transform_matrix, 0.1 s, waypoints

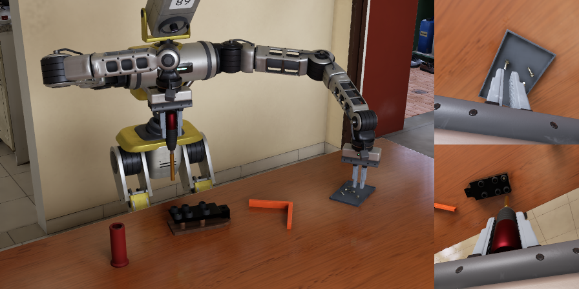R 404 -126 288, 0 0 -100, -10 -99 0, 32. L 484 455 48, 0 0 -100, -72 -69 0, 11. Base. Camera 1903 -668 916, -84 38 -39, 41 91 0
right matrix: 0.995 -0.104 0.003 0.404 -0.104 -0.995 0.003 -0.126 0.002 -0.003 -1.000 0.288; gripper: 0.032
left matrix: 0.693 -0.721 -0.001 0.484 -0.721 -0.693 -0.004 0.455 0.002 0.003 -1.000 0.048; gripper: 0.011
base: 0.000 0.000 0.000

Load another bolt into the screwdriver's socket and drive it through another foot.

right matrix: 0.995 -0.098 0.002 0.404 -0.098 -0.995 0.001 -0.126 0.002 -0.001 -1.000 0.290; gripper: 0.022
left matrix: 0.694 -0.720 0.002 0.485 -0.720 -0.694 0.004 0.456 -0.001 -0.004 -1.000 0.038
